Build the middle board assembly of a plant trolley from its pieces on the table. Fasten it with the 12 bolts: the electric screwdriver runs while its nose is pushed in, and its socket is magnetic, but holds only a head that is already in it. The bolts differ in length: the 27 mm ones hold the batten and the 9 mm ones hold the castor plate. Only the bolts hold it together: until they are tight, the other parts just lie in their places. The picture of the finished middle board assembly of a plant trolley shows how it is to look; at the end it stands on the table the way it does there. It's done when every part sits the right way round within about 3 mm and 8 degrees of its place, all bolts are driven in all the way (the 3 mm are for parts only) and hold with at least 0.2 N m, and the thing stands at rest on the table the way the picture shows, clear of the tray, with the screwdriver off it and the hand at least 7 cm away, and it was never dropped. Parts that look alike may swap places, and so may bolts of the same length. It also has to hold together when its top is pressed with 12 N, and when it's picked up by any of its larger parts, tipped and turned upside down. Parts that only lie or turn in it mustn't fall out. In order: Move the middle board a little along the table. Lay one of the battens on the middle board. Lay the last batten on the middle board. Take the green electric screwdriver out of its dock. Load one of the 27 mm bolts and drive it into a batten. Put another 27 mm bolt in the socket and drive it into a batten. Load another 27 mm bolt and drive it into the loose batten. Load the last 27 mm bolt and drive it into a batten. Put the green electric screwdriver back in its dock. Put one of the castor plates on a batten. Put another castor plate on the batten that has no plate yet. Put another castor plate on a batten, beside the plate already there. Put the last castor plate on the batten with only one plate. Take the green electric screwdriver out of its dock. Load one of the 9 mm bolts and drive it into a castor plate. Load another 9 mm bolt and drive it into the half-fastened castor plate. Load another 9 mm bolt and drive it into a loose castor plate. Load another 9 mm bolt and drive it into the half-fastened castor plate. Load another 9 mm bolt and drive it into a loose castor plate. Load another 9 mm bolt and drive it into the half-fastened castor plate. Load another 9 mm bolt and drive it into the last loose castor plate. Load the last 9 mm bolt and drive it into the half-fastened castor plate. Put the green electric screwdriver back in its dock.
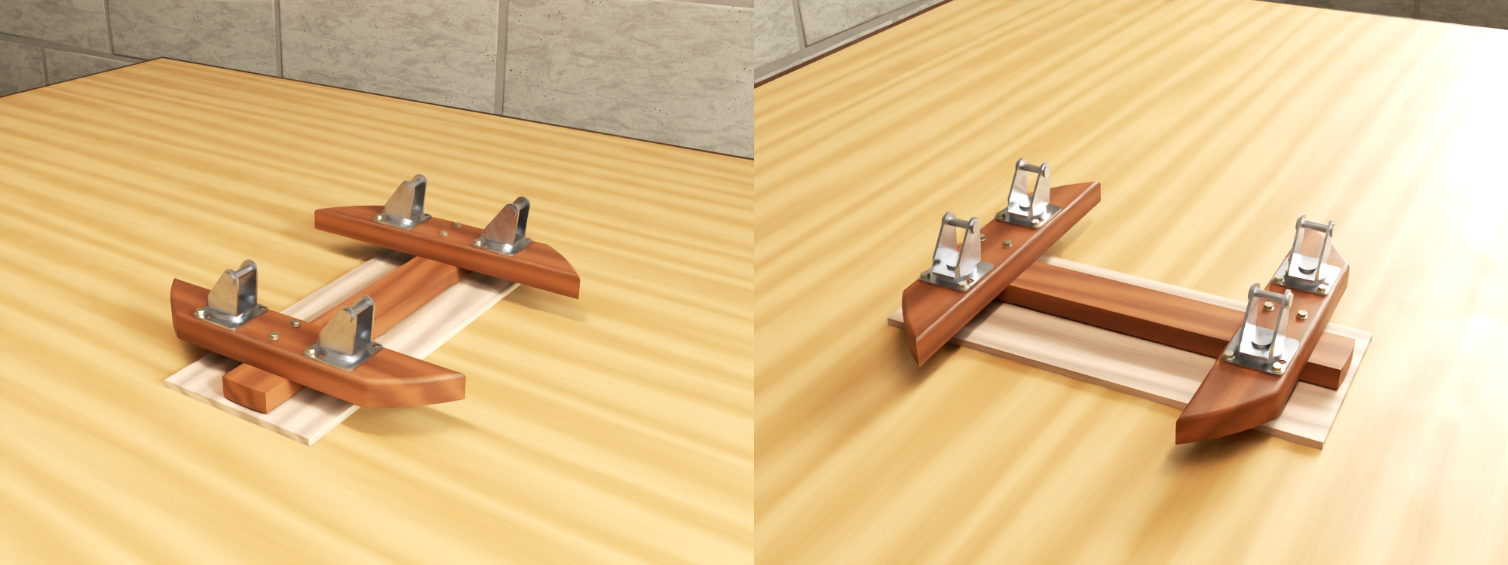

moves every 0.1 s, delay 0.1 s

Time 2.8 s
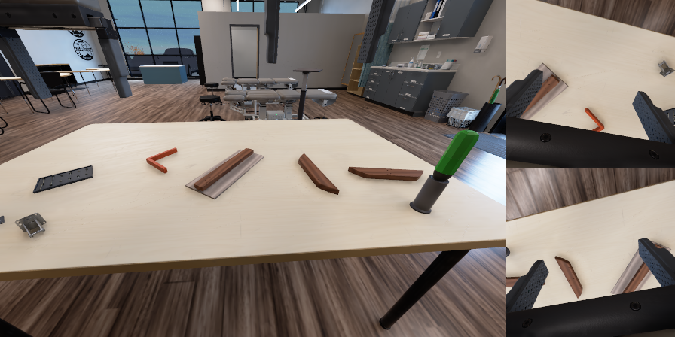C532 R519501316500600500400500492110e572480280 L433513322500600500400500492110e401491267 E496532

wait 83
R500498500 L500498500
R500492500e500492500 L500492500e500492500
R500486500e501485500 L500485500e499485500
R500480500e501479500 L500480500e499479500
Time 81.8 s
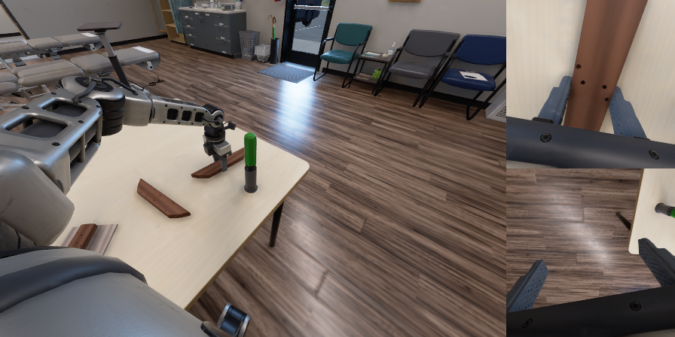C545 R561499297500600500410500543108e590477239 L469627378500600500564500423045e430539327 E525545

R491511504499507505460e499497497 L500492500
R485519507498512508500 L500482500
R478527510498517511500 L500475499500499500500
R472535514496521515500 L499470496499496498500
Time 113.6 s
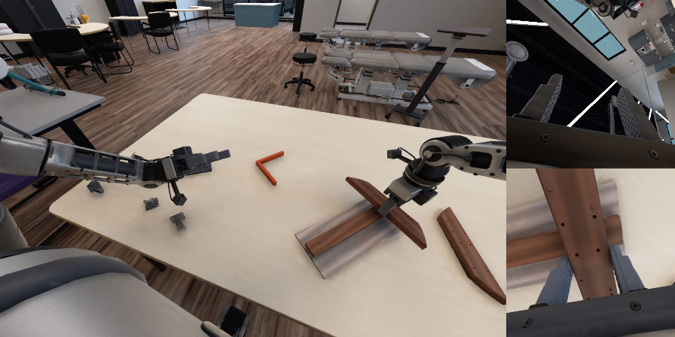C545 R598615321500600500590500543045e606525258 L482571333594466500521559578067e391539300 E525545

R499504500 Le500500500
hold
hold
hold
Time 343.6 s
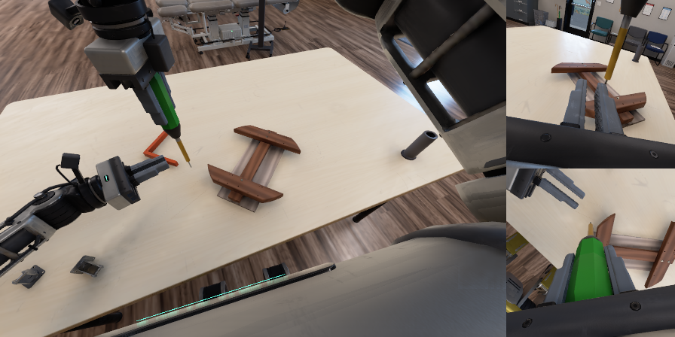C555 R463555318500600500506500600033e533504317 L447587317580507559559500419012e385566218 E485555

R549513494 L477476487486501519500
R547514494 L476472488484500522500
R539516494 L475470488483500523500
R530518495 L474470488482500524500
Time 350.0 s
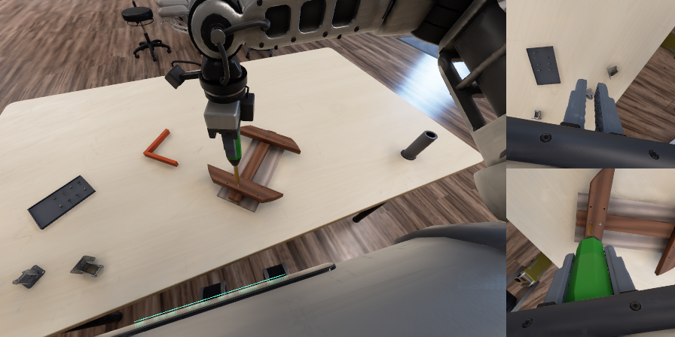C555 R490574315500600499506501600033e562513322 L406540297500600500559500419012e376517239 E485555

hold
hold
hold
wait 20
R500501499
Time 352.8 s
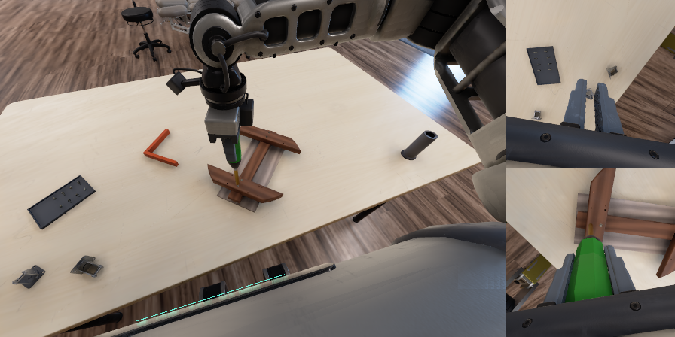C555 R490578315500600499506501600033e562515323 L406540297500600500559500419012e376517239 E485555

R500510500
R500507500
R500506500
hold
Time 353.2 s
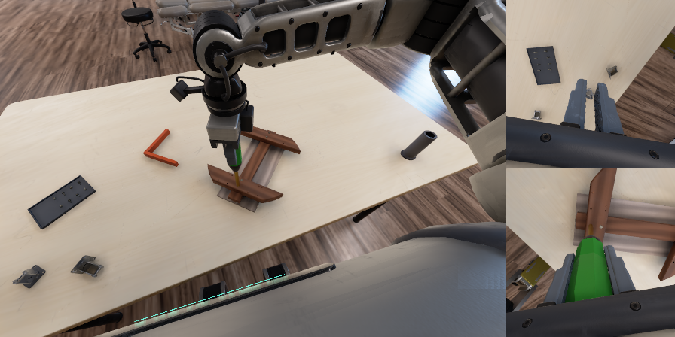C555 R490579315500600499506501600033e561516323 L406540297500600500559500419012e376517240 E485555

hold
hold
R501506500
hold
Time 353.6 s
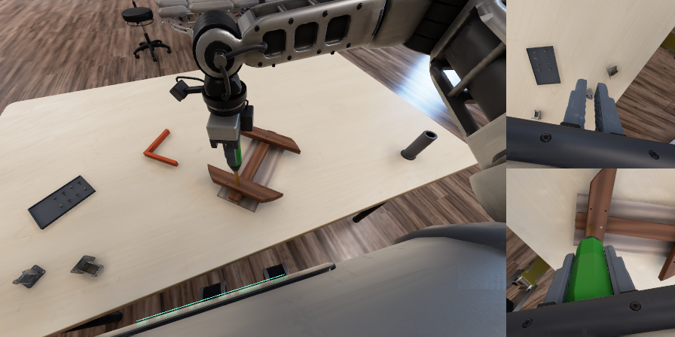C555 R490579315500600499506501600033e561516323 L406540297500600500559500419012e376517240 E485555

hold
hold
hold
R500506500
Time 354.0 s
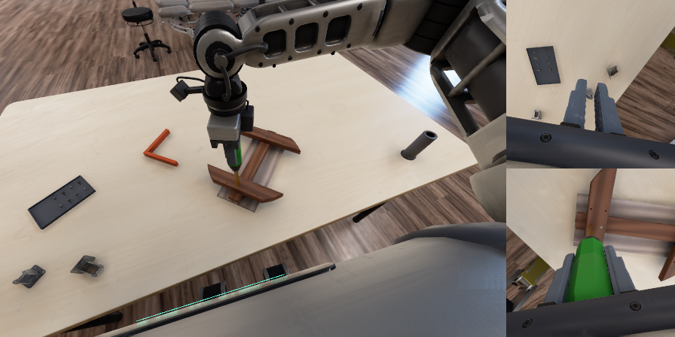C555 R490580315500600499506501600033e562516323 L406540297500600500559500419012e376517240 E485555

hold
hold
hold
hold
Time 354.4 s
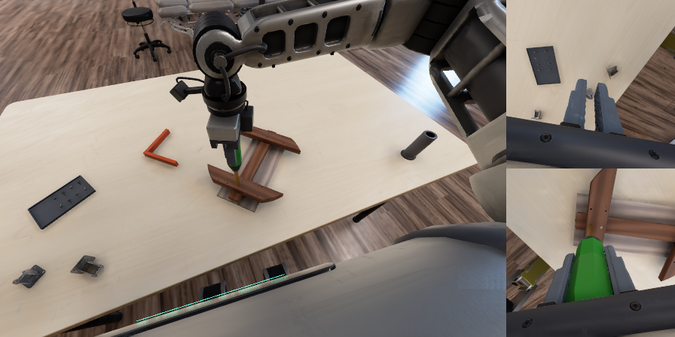C555 R490580315500600499506501600033e561516323 L406540297500600500559500419012e376517240 E485555

hold
hold
hold
hold
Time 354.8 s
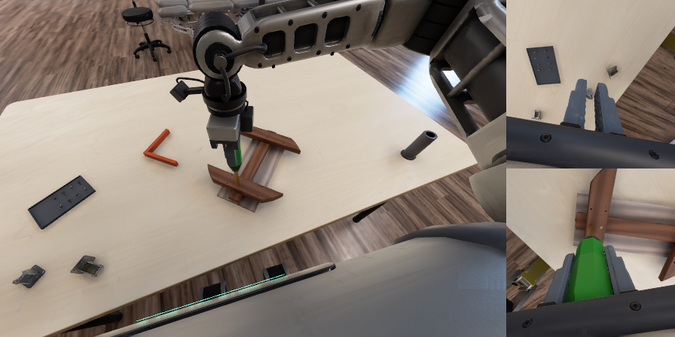C555 R490580315500600499506501600033e561516323 L406540297500600500559500419012e376517240 E485555

hold
R501505500
hold
hold
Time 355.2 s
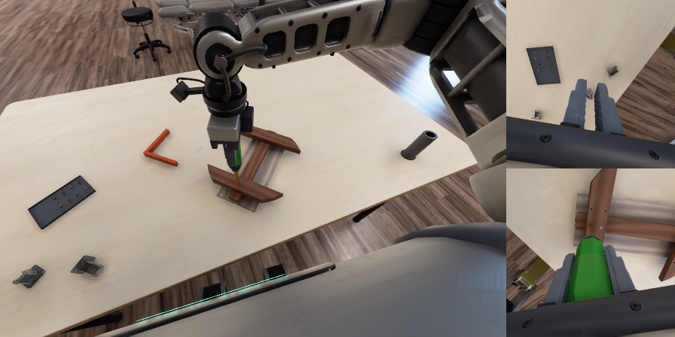C555 R490580315500600499506501600033e561516323 L406540297500600500559500419012e376517240 E485555

R500506500
hold
hold
hold
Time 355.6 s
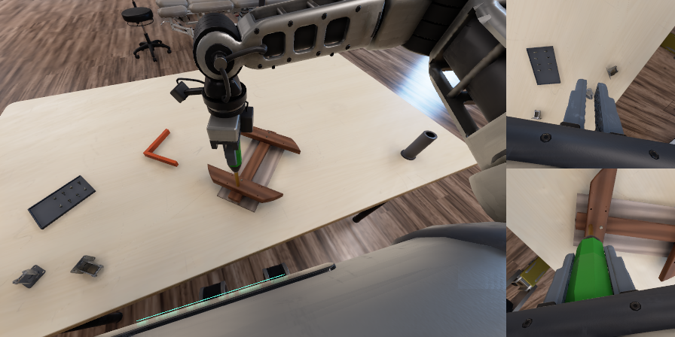C555 R490580315500600499506501600033e561516323 L406540297500600500559500419012e376517240 E485555

hold
hold
hold
hold
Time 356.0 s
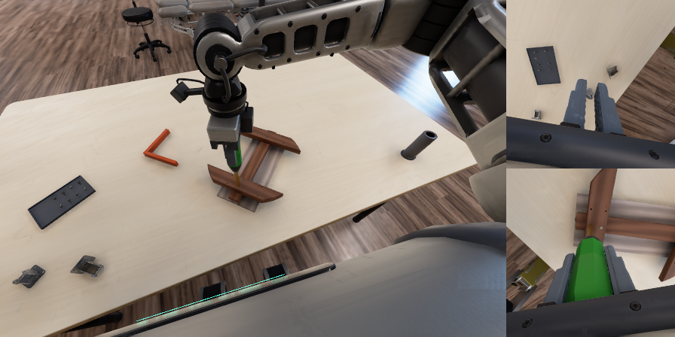C555 R490580315500600499506501600033e561516323 L406540297500600500559500419012e376517240 E485555

hold
hold
hold
R501505500
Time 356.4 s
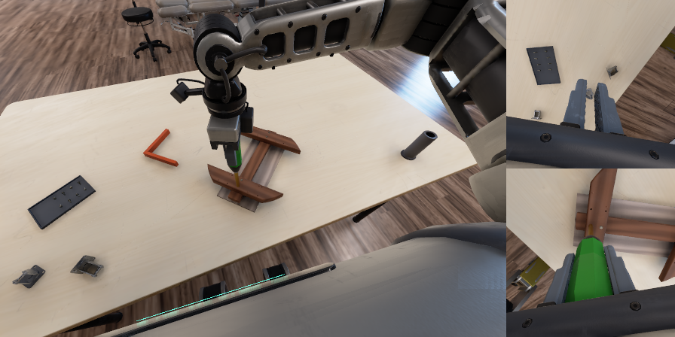C555 R490580315500600499506501600033e561516323 L406540297500600500559500419012e376517240 E485555

hold
hold
R500505500
hold
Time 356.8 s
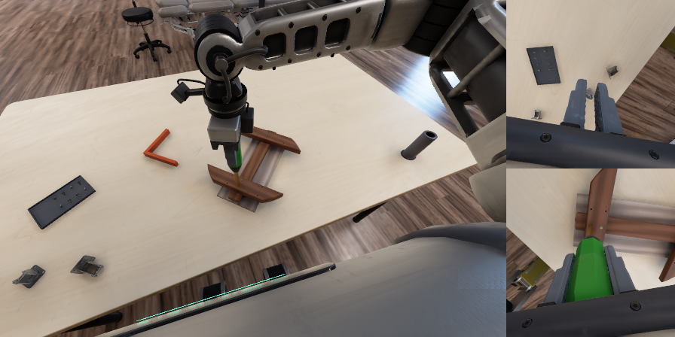C555 R490580315500600499506501600033e562517323 L406540297500600500559500419012e376517240 E485555

hold
R501505500
hold
hold
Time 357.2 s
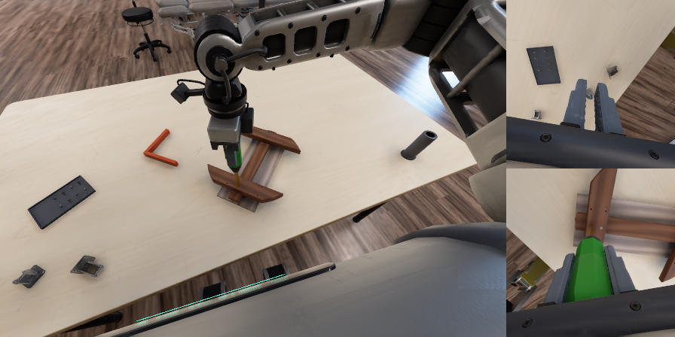C555 R490581315500600499506501600033e562517323 L406540297500600500559500419012e376517240 E485555

R500505500
hold
hold
R501505500
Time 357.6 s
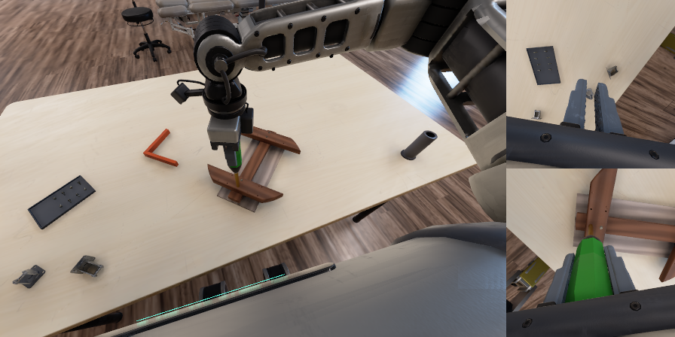C555 R490581315500600499506501600033e561517323 L406540297500600500559500419012e376517240 E485555

hold
hold
R500505500
hold
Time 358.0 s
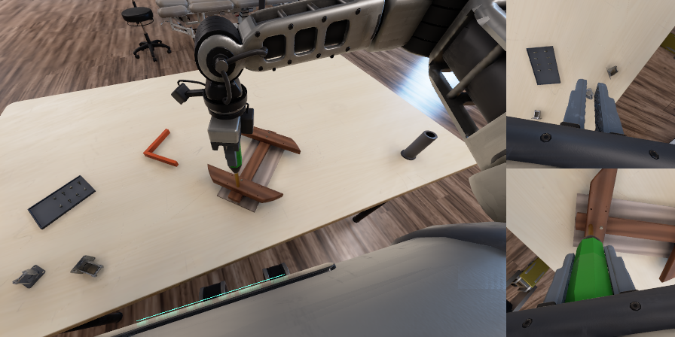C555 R490581315500600499506501600033e561517323 L406540297500600500559500419012e376517240 E485555

hold
hold
hold
hold
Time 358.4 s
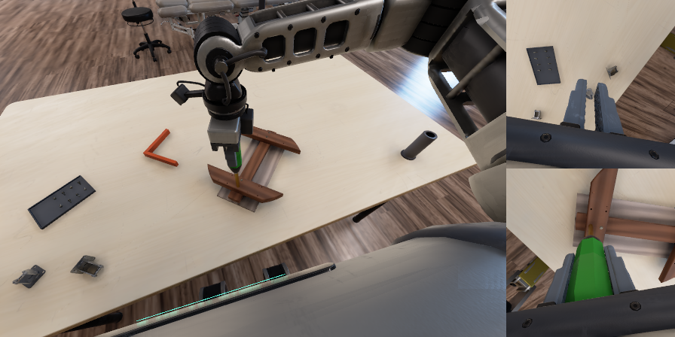C555 R490581315500600500505500600033e561517323 L406540297500600500559500419012e376517240 E485555

R500505500
hold
hold
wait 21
R501502500500498500500
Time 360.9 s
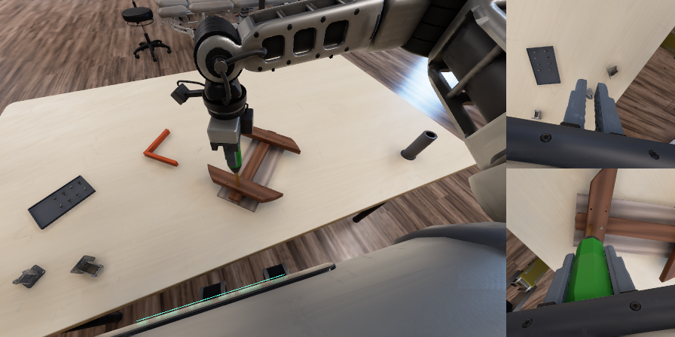C555 R490581315500600500506500600033e561517323 L406540297500600500559500419012e376517240 E485555

R500498500500496500500
R496498498502497497500
R490500494505499492500
R485501491508500487500
